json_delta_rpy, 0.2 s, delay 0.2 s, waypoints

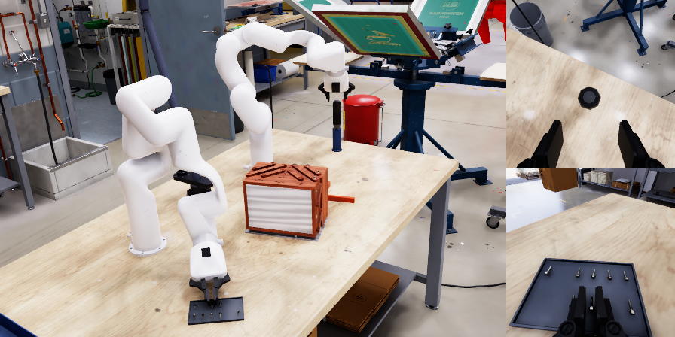R 443 -449 28, 62 -63 -47, -72 -70 -1, 10. L 219 688 270, -22 45 -87, 90 44 0, 62. Camera 1299 -1315 907, -57 73 -39, 80 59 -7

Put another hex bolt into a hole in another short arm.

{"right": {"position": {"x": -0.2, "y": 0.0, "z": 0.7}, "rotation": {"roll": 0.0, "pitch": 0.1, "yaw": -0.1}, "grip": 0.00}, "left": {"position": {"x": -0.2, "y": 0.0, "z": -0.5}, "rotation": {"roll": -0.4, "pitch": 0.5, "yaw": 0.6}}}
